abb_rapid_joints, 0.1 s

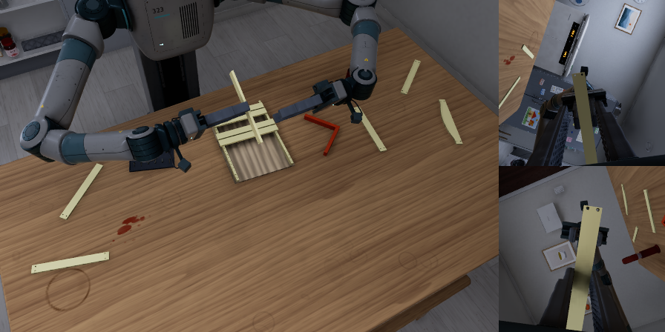R joints 72 41 -59 98 -36 43 -119, 631 -10 350, 0 100 0, -50 0 -87, 23. L joints 91 46 -92 86 2 51 28, 675 80 325, 0 -100 0, 50 0 86, 38. Torso joints 581. Base. Camera 1269 -336 1133, -50 27 -82, 46 89 2
T_ROB_R: MoveAbsJ [71.6,40.5,-58.7,97.7,-35.5,42.9,-119.4], vmax, fine, tool0;
T_ROB_R: g_MoveTo 23.1;
T_ROB_L: MoveAbsJ [90.8,46.2,-92.5,85.8,2.2,50.6,27.7], vmax, fine, tool0;
T_ROB_L: g_MoveTo 37.7;
Set_torso [581.0];
Set_base [0.0,0.0,0.0];

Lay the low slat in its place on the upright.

T_ROB_R: g_MoveTo 19.8;
T_ROB_L: MoveAbsJ [89.9,42.1,-92.0,83.8,1.9,48.1,27.2], vmax, fine, tool0;
Set_base [0.0,-0.1,0.0];
